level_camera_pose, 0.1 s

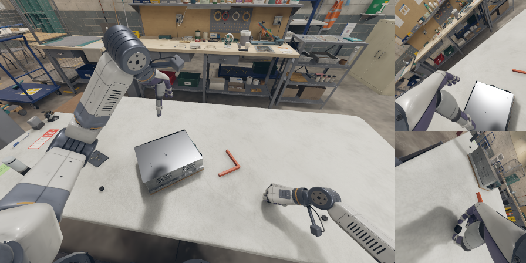R 333 687 253, 8 97 22, -95 1 31, 16, tips 15 25 124, 16 68 126, 7 44 74, -10 40 66, -21 39 59. L -117 285 440, 0 100 0, -15 0 -99, 96, tips 15 12 123, 21 -106 124, 4 -106 125, -13 -107 122, -28 -104 102. Base. Camera 1465, 0 69 72, 100 0 0
R583672313508597522405501531016t500500500i500500500m500500500r500500500l500500500 L471571360500600500485500401096t500500500i500500500m500500500r500500500l500500500 B500500500

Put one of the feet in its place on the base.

R583672313515587546405500531016t500500501l501500499
